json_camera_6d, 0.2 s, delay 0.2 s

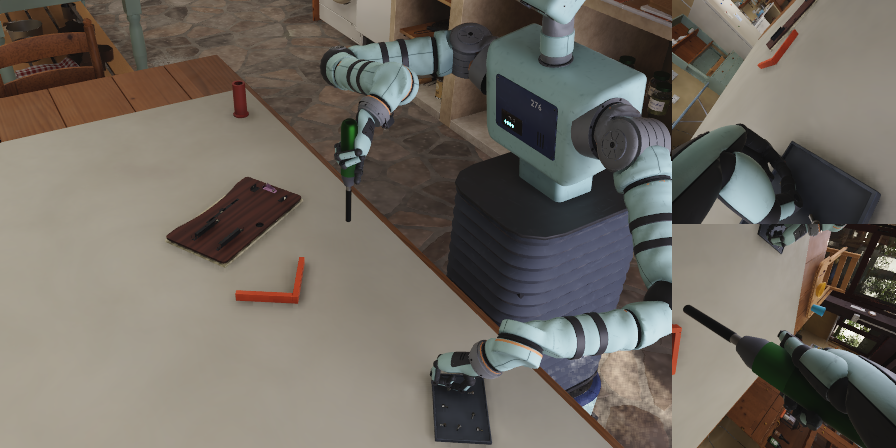R -16 -121 1339, -87 43 24, 17 72 -68, 0, tips 57 80 66, 17 30 72, 4 21 57. L 205 302 1274, -5 79 61, 93 26 -26, 0, tips 15 -32 90, 16 -43 92, 6 -36 60. Base. Camera 1003, 0 -80 -59
{"right": {"position": [-0.016, -0.121, 1.339], "rotation": [0.457, 0.552, 0.698, 0.168, 0.717, -0.677], "gripper": 0.000, "thumb": [0.057, 0.080, 0.066], "index": [0.017, 0.030, 0.072], "middle": [0.004, 0.021, 0.057]}, "left": {"position": [0.205, 0.302, 1.274], "rotation": [0.360, -0.557, 0.748, 0.931, 0.258, -0.257], "gripper": 0.000, "thumb": [0.015, -0.032, 0.090], "index": [0.016, -0.043, 0.092], "middle": [0.006, -0.036, 0.060]}, "base": [0.000, 0.000, 0.000]}

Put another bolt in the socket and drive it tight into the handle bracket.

{"right": {"position": [-0.015, -0.120, 1.338], "rotation": [0.461, 0.550, 0.696, 0.169, 0.716, -0.677], "gripper": 0.000, "thumb": [0.054, 0.080, 0.068], "index": [0.018, 0.028, 0.065], "middle": [0.005, 0.025, 0.050]}, "left": {"position": [0.203, 0.293, 1.271], "rotation": [0.365, -0.543, 0.757, 0.929, 0.269, -0.255], "gripper": 0.000, "thumb": [0.015, -0.033, 0.090], "index": [0.016, -0.042, 0.090], "middle": [0.006, -0.036, 0.060]}, "base": [0.000, 0.000, 0.000]}
